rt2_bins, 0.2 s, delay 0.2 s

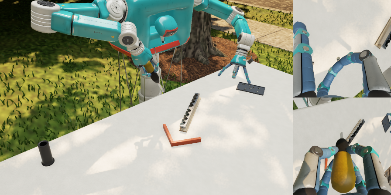R 275 -250 260, 1 53 -85, 90 37 24, 26, tips 0 -19 123, 20 0 123, 0 21 123, -20 0 123. L 393 253 95, 12 -45 -89, 31 -83 46, 0, tips 0 5 111, 84 0 118, 0 -6 111, -78 0 121. Base. Camera 1002 -911 734, -64 56 -53, 66 75 0

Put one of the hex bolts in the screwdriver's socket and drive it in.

0 132 164 125 139 129 127 232 128 128 128 128 128 128 128 128 128 128 128 128 122 119 128 130 100 85 255 128 128 128 128 128 128 128 128 128 128 128 128 128 128 128
